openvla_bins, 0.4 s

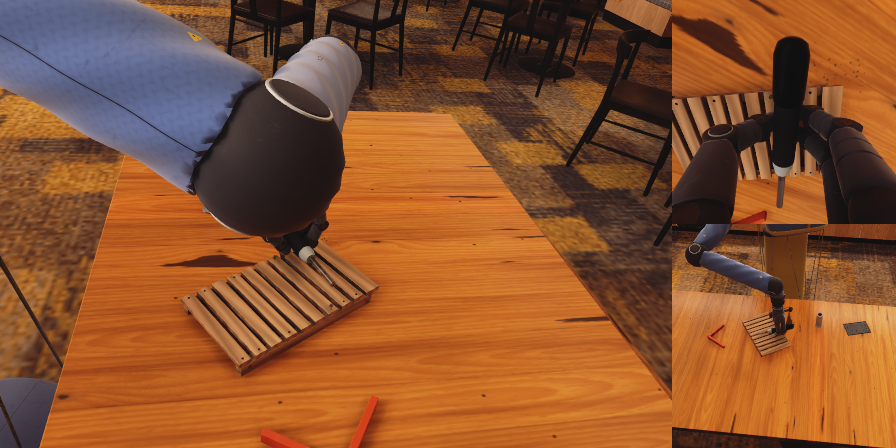R -83 38 1011, -11 79 60, 83 -26 49, 5, tips 0 -15 176, 15 13 178, -15 12 178. Base. Camera 708, 10 -81 -58

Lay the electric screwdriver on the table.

128 128 127 125 128 127 2 128 128 128 128 128 128 128 128 128 128 128 128
